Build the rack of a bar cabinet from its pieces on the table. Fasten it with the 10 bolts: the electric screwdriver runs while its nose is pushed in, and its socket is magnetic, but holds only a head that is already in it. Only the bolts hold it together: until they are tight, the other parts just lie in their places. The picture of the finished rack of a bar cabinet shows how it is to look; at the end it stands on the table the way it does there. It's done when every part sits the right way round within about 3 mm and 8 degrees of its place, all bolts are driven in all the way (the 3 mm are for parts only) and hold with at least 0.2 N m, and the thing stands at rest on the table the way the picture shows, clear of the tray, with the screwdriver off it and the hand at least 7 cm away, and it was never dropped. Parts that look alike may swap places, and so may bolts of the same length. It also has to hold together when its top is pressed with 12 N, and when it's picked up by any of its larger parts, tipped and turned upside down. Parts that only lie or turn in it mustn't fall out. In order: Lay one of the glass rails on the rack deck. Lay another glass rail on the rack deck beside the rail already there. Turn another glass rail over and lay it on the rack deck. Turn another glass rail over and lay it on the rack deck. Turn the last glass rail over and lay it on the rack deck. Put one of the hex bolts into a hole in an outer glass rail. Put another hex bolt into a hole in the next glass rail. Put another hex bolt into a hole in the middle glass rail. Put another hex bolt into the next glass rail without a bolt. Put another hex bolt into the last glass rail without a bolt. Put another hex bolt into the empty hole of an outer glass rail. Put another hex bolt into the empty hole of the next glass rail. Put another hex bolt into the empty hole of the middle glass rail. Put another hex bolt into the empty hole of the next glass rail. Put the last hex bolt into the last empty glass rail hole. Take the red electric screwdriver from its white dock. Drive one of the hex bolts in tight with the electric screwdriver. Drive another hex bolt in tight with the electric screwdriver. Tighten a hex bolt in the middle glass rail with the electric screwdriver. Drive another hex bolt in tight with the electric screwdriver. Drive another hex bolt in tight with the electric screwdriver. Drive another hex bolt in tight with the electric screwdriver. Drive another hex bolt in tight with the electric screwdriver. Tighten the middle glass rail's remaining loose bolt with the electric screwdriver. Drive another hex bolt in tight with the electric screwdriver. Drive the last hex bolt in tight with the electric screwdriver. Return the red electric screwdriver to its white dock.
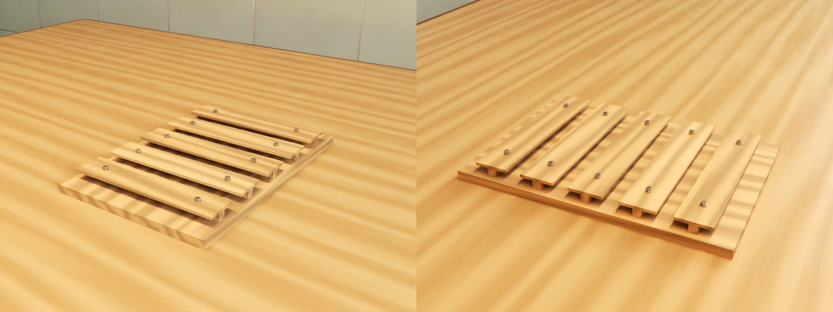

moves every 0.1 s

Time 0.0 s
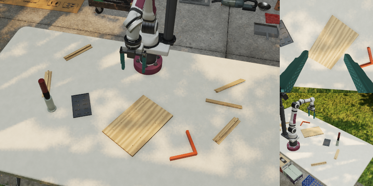C550 R496729475500600502597501477080

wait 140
R501500500
R506499501500498500500
R513499501500495500500
R523504502500491500500
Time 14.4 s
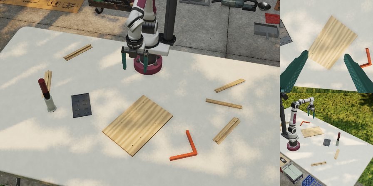C550 R498729475500600502598501480080

R532510502500488500500
R540516503500485500500
R545520503500483499460
R548523503500482499460
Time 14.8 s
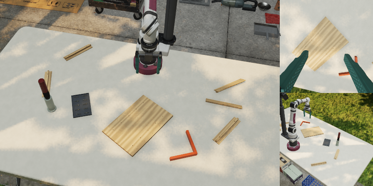C550 R514735476498600502600502500080

R548524504500482499460
R547525505500482499460
R546526505500483499460
R547526505500483498470
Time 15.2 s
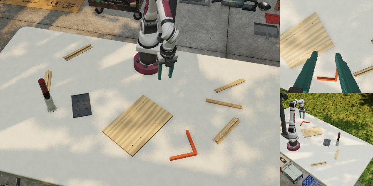C550 R533745478497600502597502526032

R547525505500483498500
R547525504500483499500
R546526504500483499500
R546528505500483498500
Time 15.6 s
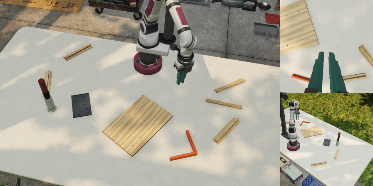C550 R553756479497600502587502548010

R546528505500483498500
R546527504500483498500
R545527503500483498500
R545528503500483498500
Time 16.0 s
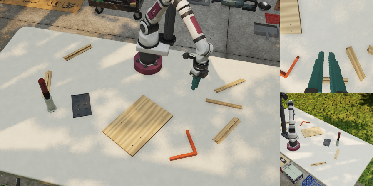C550 R571768481497600501573501568010

R545528504500483498500
R545529503499483498500
R544529502499483499500
R544530502500483499500
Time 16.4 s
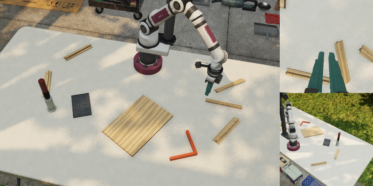C550 R590780482496600500554501584010

R545531502500484498500
R542530502500485498500
R537527502499486498500
R530522502499488498500
